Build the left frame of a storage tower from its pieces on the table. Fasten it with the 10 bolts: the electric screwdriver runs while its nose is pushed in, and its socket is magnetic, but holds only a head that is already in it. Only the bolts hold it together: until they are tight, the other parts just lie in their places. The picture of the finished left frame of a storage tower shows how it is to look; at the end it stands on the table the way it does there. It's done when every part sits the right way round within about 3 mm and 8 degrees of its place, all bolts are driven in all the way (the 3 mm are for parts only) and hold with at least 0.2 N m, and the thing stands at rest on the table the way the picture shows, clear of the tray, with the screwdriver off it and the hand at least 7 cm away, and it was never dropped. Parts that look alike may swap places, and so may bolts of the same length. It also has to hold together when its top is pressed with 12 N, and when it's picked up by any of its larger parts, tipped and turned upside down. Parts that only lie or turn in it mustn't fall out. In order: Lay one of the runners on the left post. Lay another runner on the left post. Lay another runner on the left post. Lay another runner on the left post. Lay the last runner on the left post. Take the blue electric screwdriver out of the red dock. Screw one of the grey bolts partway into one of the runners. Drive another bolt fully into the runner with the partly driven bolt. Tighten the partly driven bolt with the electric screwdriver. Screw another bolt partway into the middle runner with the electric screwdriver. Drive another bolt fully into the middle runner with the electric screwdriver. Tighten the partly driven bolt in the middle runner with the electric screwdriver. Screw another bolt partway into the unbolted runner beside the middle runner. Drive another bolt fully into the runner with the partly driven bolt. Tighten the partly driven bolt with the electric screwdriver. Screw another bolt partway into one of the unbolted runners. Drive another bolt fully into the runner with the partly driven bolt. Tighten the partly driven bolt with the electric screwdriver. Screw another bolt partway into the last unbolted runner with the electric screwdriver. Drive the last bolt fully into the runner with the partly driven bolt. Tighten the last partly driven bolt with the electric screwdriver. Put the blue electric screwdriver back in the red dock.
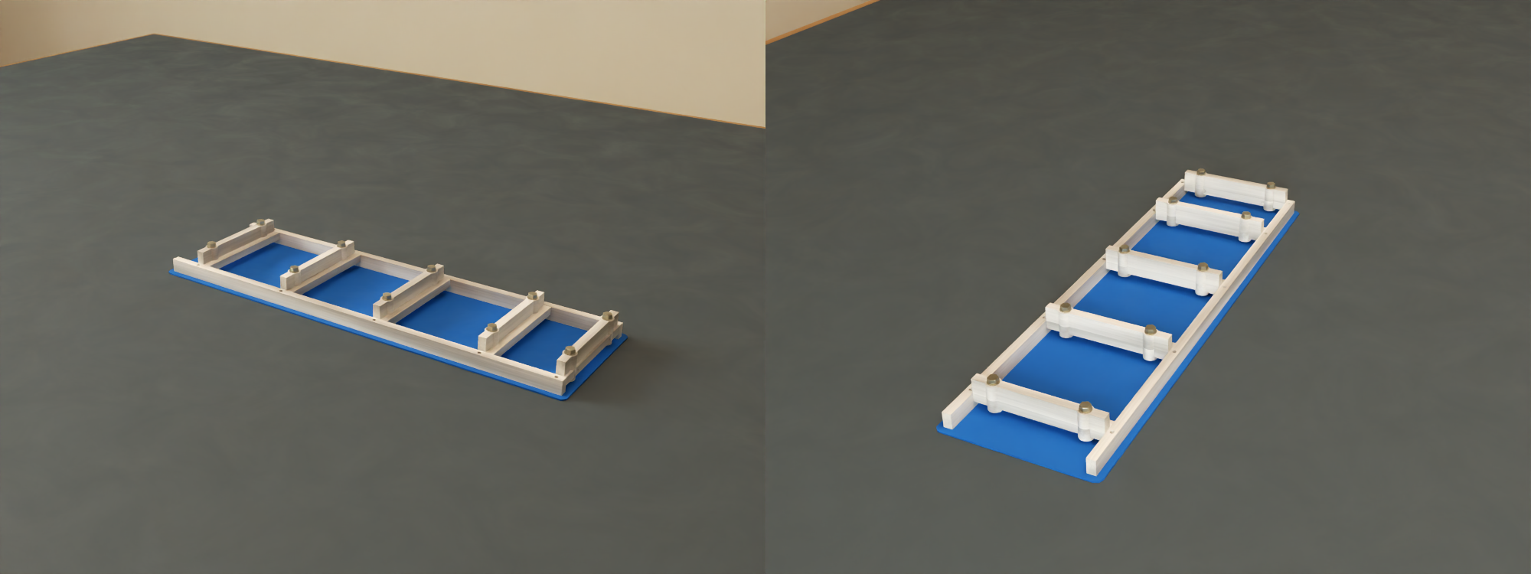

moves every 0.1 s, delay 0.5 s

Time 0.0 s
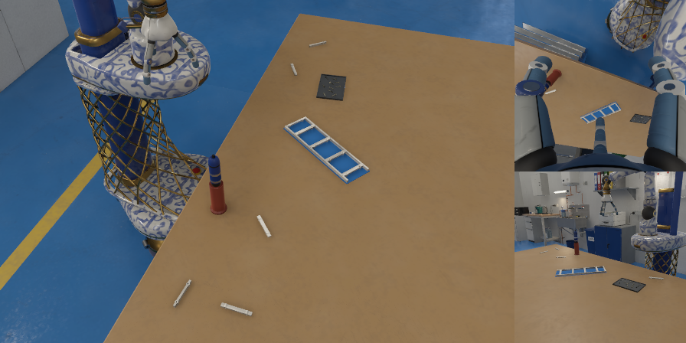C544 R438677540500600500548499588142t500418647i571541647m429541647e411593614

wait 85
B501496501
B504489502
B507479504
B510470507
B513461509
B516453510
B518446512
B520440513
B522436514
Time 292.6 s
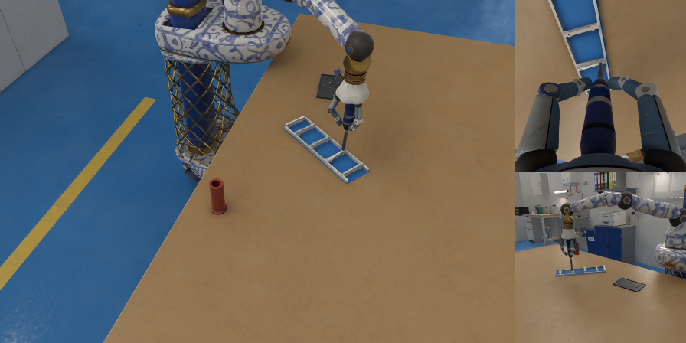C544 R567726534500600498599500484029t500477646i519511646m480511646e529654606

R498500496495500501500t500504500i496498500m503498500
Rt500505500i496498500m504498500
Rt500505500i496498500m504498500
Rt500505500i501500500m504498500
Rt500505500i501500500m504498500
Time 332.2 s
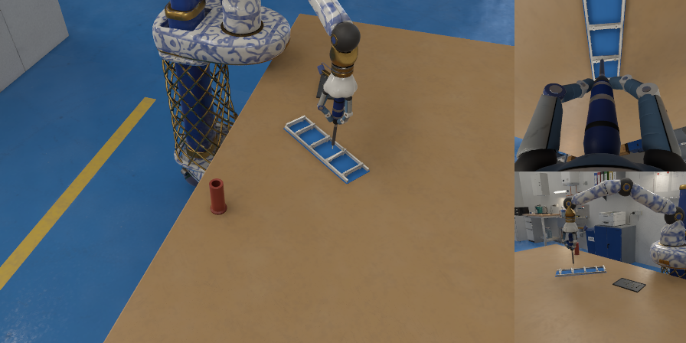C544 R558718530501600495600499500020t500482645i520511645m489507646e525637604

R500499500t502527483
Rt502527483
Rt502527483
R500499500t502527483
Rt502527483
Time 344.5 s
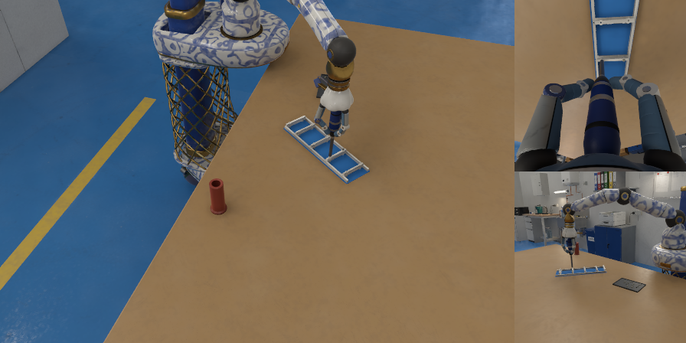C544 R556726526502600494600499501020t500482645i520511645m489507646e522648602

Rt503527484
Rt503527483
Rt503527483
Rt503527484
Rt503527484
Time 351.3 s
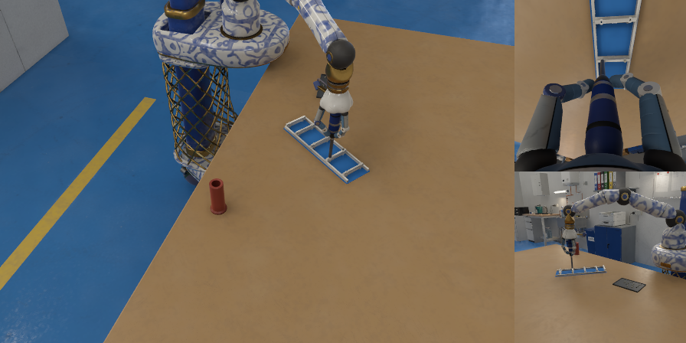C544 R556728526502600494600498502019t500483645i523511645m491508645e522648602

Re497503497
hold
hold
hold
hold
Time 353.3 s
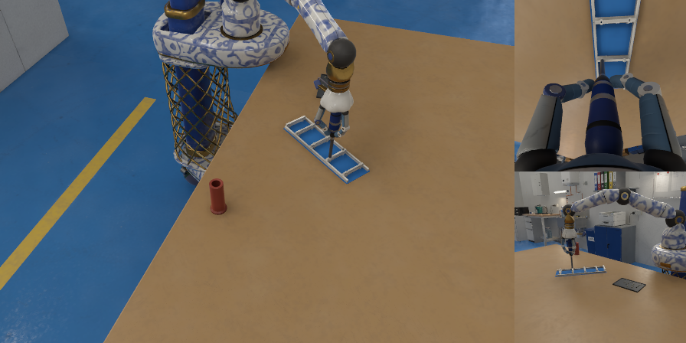C544 R556727526501600494600499502019t500483645i522511645m491508645e522648602

R508502507495500508500
R513503510492500512500
R516503512490500515500
R518504513489500517500
R519505514488501517500
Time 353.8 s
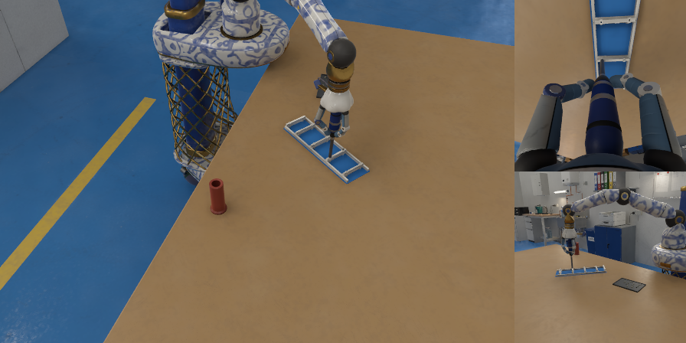C544 R556727526501600494600499502019t500483645i522511645m491508645e522648602

R518506513488501517500i463479474
R517506512489500516500
R511503509493500511500
R505500504m530481472
hold
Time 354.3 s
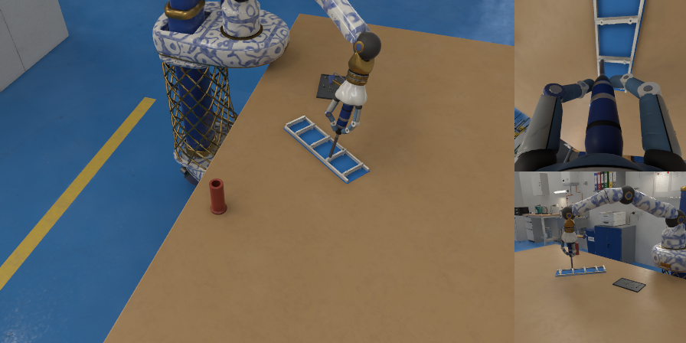C544 R563728530477595478597523500019t500483645i522511645m491508645e534647609

hold
hold
Rm530482472
hold
hold
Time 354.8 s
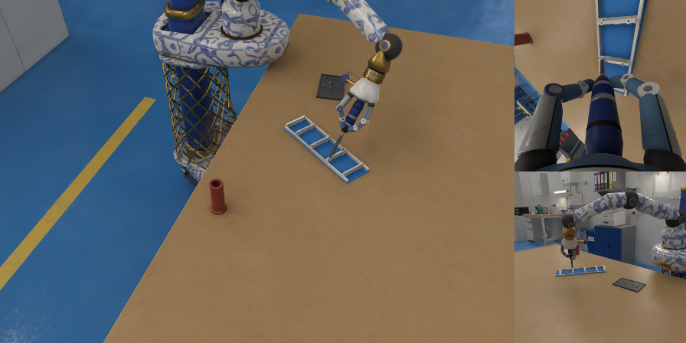C544 R568729534460586467591541496019t500483645i522511645m491508645e546653617

Ri463478474
hold
hold
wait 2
R500498501
R500494501
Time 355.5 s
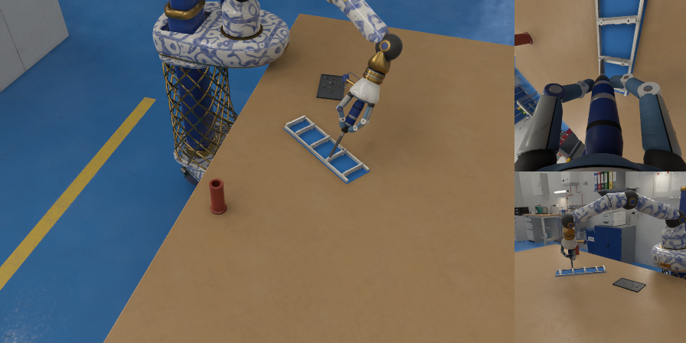C544 R568729534460586467591541496019t500483645i522511645m491508645e546653617

R500491500e500490500
R500493500
R500497500
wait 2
Ri464478473
hold
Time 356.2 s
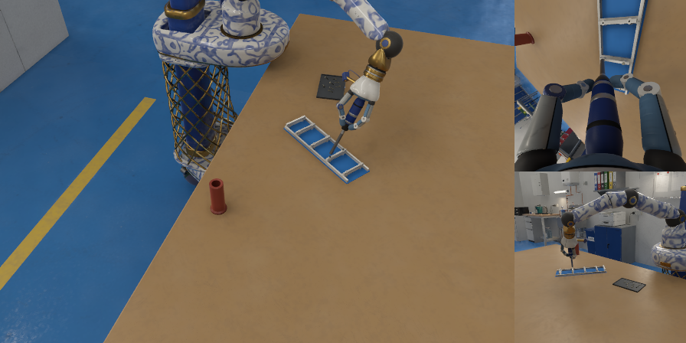C544 R568727534460586467591541496019t500483645i522511645m491508645e546651617

hold
Rm530482472
hold
hold
hold
hold
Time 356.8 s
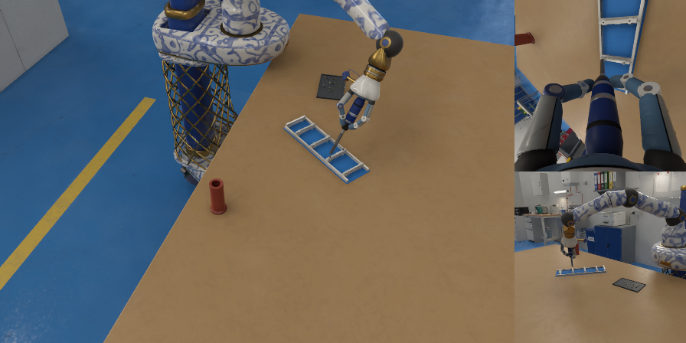C544 R568727534460586467591541496019t500483645i522511645m491508645e546650617

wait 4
Ri463478473
hold
hold
hold
Ri464477473
Rm530483472
hold
R501498501500500499500
R502496502500501498500
R502493502502503495500
R502491502504506491500
R499490500505508486500
R496491498507510483500
R494492496509512482500
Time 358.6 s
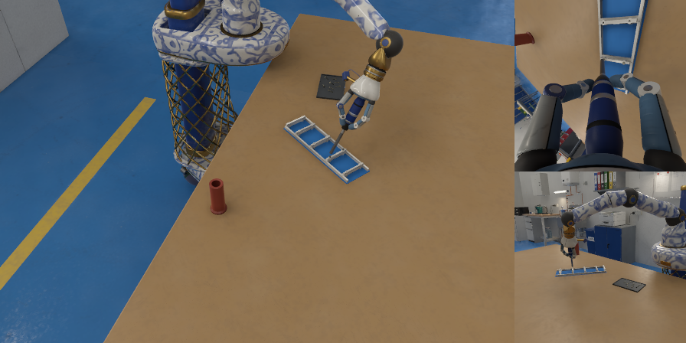C544 R568727534460586467591541496020t500483645i523511645m492508645e546650617

R493494494509513482500i463478473
R493496495509512483500
R493499496509510485500
R495502497507508489500
R497504498504505493500
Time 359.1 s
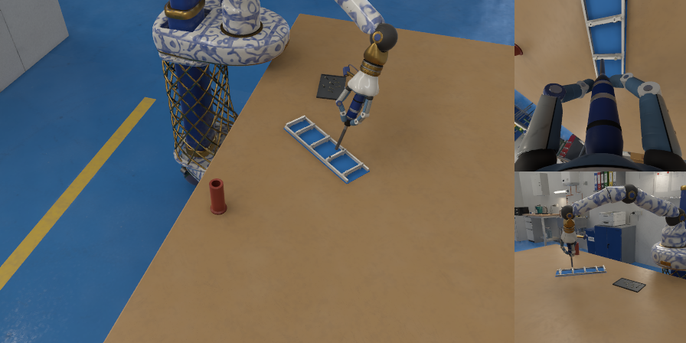C544 R569723535474594477596524487020t500483645i523511645m492508645e540645614

R499503499502502497500
R499502500501501499500
hold
hold
hold
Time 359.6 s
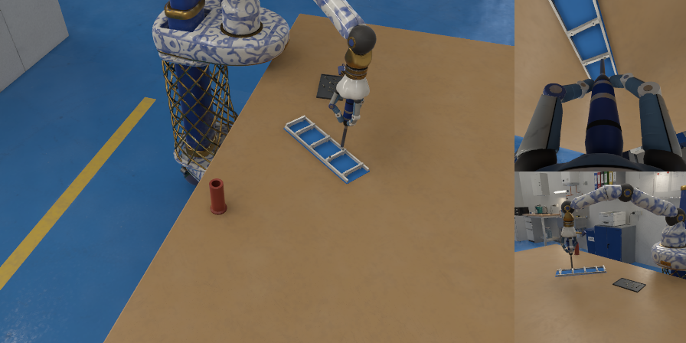C544 R566723533497600493595501470020t500483645i523511645m492508645e529644607

hold
hold
hold
hold
R500499500
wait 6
B501501500
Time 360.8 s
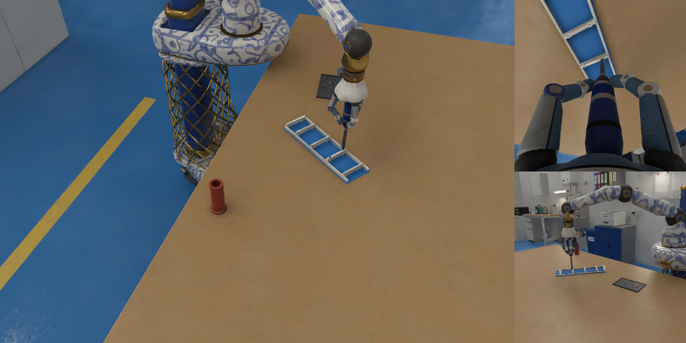C544 R566724533500600495595498467020t500483645i523511645m492508645e528644606

hold
hold
hold
hold
hold
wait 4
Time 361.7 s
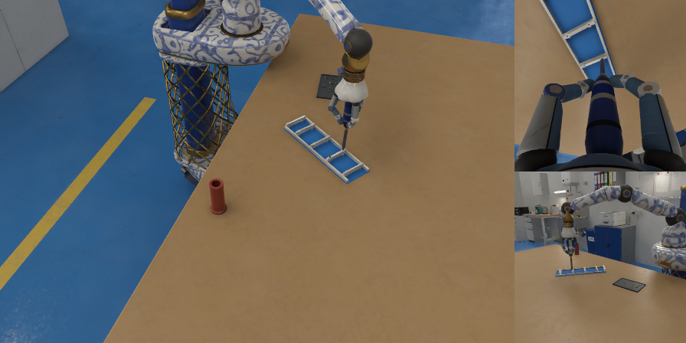C544 R566724533500600495595498467020t500483645i523511645m492508645e528644606

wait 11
R500501500
R500504500
R500505500e500506500
hold
hold
hold
hold
hold
hold
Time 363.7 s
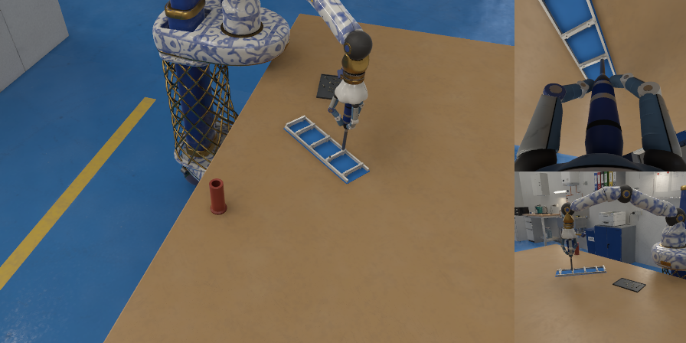C544 R566726533500600495595498467019t500483645i523511645m492508645e529645606

hold
hold
hold
hold
hold
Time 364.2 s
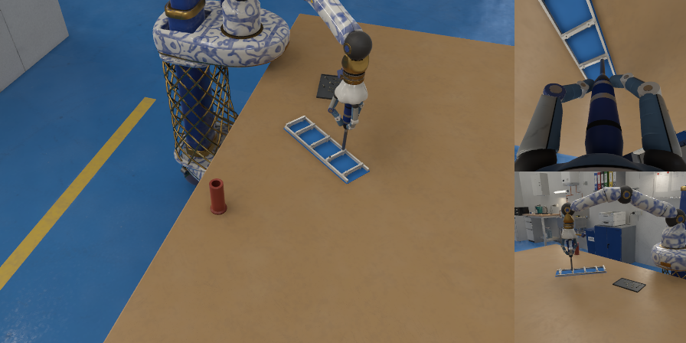C544 R566725533500600495595498467019t500483645i523511645m492508645e528646606

hold
R500501500
R500504500
R500506500
R500507500
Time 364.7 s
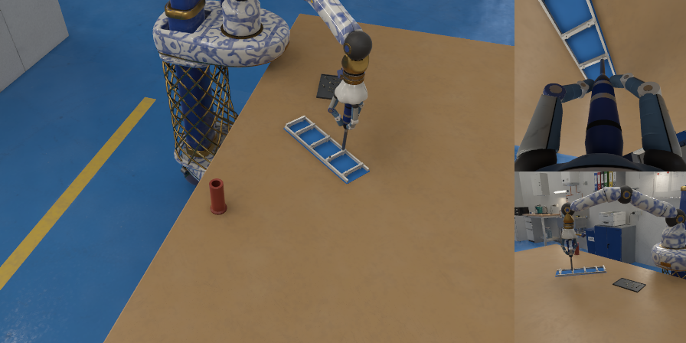C544 R566725533500600495595498467019t500483645i523511645m492508645e528646606

R500507500
R500507500
R500507500
R500508500
R500509500
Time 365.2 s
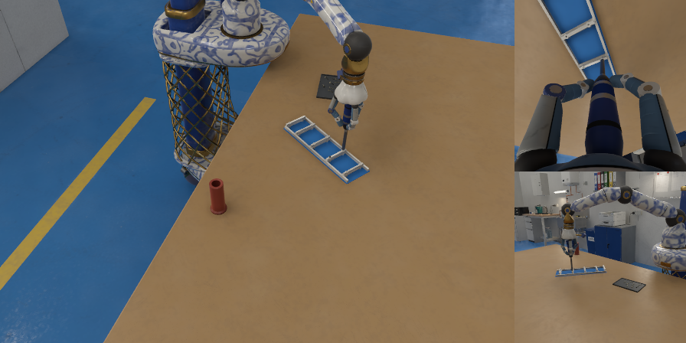C544 R566726533500600495595498467019t500483645i523511645m492508645e529646606

R500509500
R500510500
Ri462480473m529480472
R500510500
R500511500
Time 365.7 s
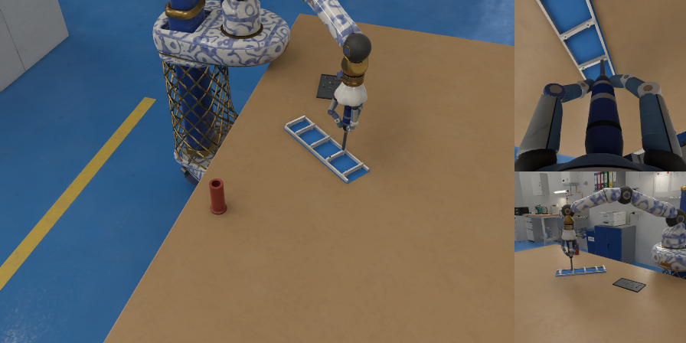C544 R566727533500600495595498467019t500483645i523511645m492508645e529646605

hold
Ri462480474
hold
hold
hold
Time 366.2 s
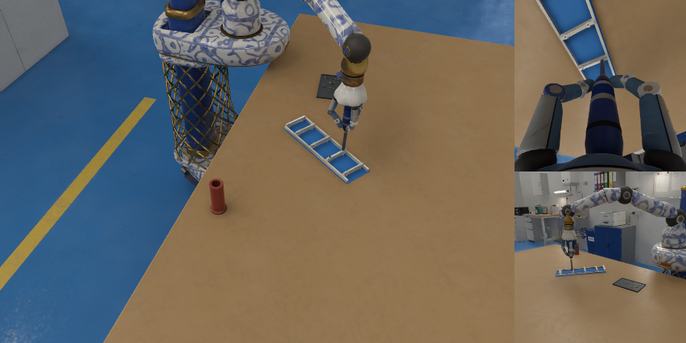C544 R566727533501600495595498467019t500483645i522511645m491508645e529647605

R500511500m529481472
hold
hold
hold
R500511499
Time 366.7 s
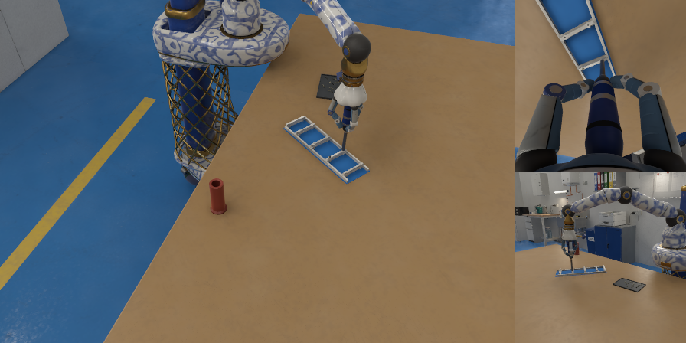C544 R566728533501600495595498467019t500483645i522512645m491508645e529647605

hold
hold
R500511500
hold
hold
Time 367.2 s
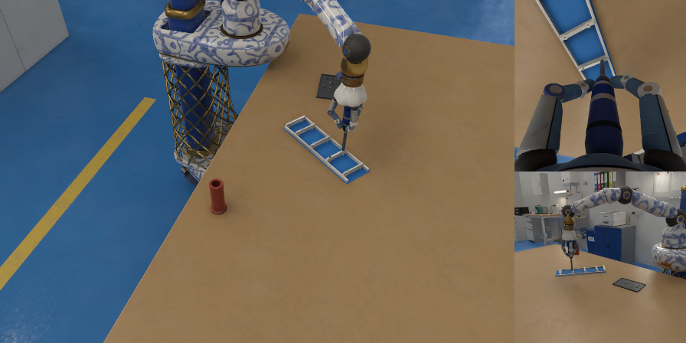C544 R566728533501600495595498467019t500483645i522512645m491507645e529647605

R500511501m525477473
hold
Ri460481473
R500512500
hold
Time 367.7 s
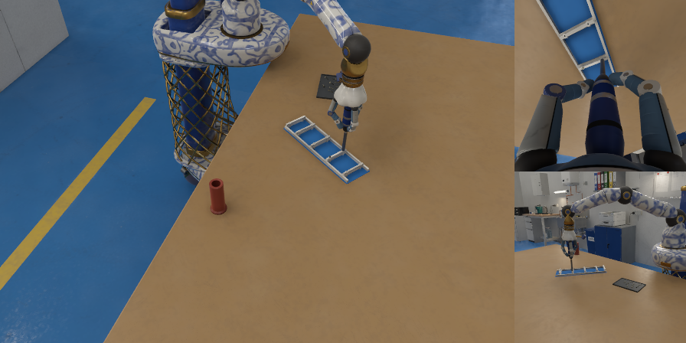C544 R566728533501600494595498468021t500484645i526507645m495511644e529647605

hold
hold
hold
hold
hold
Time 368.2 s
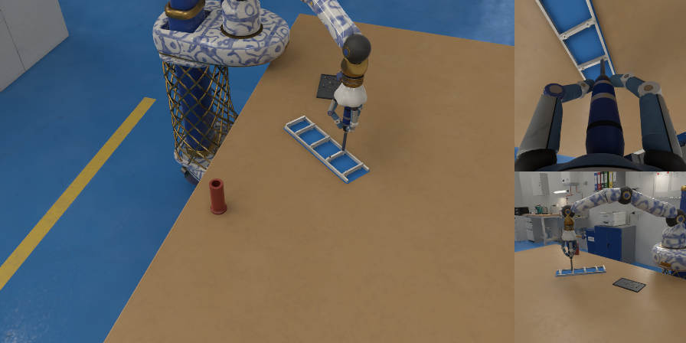C544 R566728533501600495595498468019t500484645i524511645m493509644e529647605

hold
hold
hold
hold
Rt500525484i462481475m527481474
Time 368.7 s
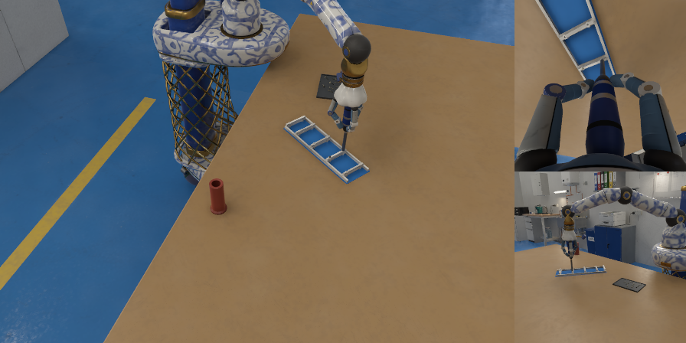C544 R566728533501600495595498467019t500484645i524511645m492508644e529647605

Rt500513494i480490491m514490490
Rt500499500i499500500m501500500
Ri501500500m499500500
Rt500499500i501500500m499500500
Rt500499500i501501500m499501500
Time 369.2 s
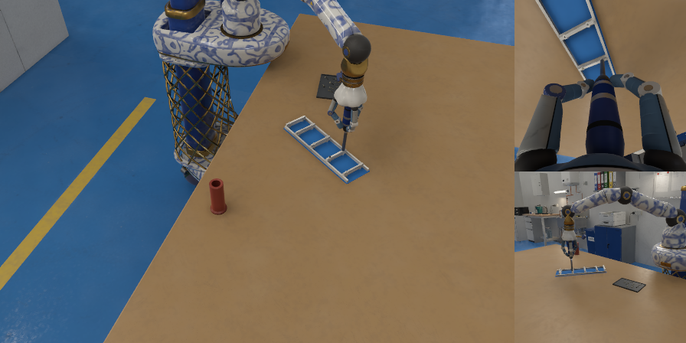C544 R566728533501600495595498467019t500484645i524511645m492508644e529647605

Rt500497500i502501500m498501500
Rt500493500i504504500m489505500
Rt500491501m487504501
Rt500495501i500503500
Rt500498501i498500500m494501501
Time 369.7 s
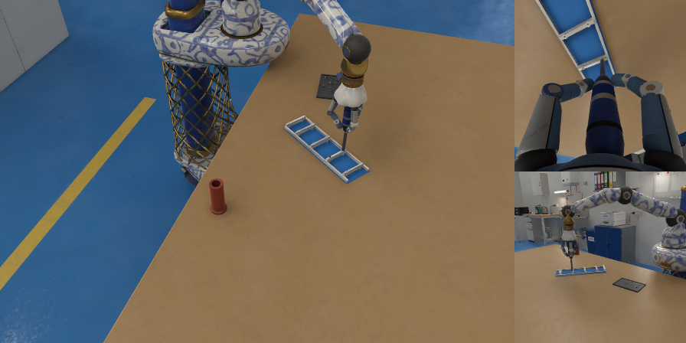C544 R566728533501600495595498467024t500481645i526512646m491510645e529647605

R500511501502500500500i496499501
R500508502504500499500i499500501
R500507502t500504500i497499500m503498500
R500507501502500500500i495497500
Rt500504500m504498500
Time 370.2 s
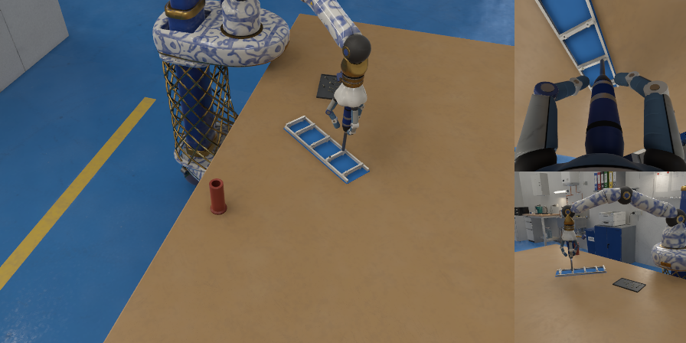C544 R566728533501600495595498467041t500472646i529516646m479514646e529647605

Rt500504500i496498500m503498500
Rt500504500i495497500m503498500
Rt500504500i495497500m504498500
Rt500504500i500500499m504498500
Rt500499500i500500499m504498500
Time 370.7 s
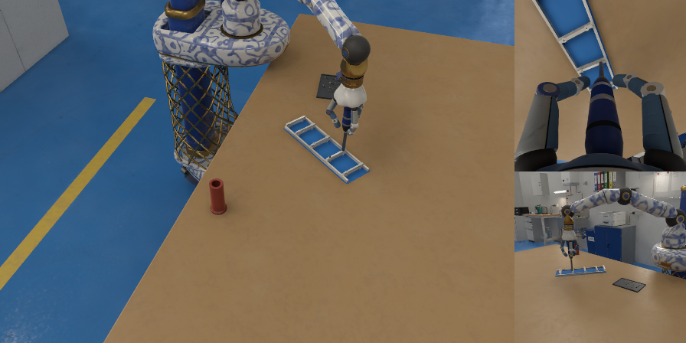C544 R567728534502600498594498467036t500475646i525514647m478513646e528648604

R499505500m504497500
R500501500m504497500
R500499499t500502499i498499499m501499499
Rt500514494i483490491m516491490
R499502500t500525487i470482481m528484478
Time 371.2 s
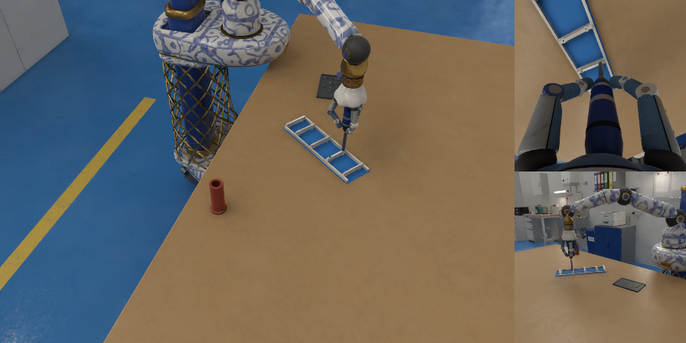C544 R567728534502600499594498467026t500480647i521512647m483510646e528648604

Rt500530482i463479472m534480470
hold
Ri465479473
R500502500
hold
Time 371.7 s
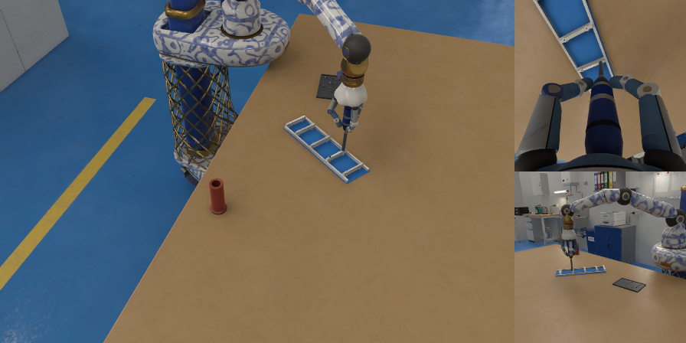C544 R567727533502600499594498467023t500480646i521512646m487508646e528648604

R500501504496500500500m533481471
R500501510491500500500
R500501516486500501500
R500503520482500501500
R500503522480500501500
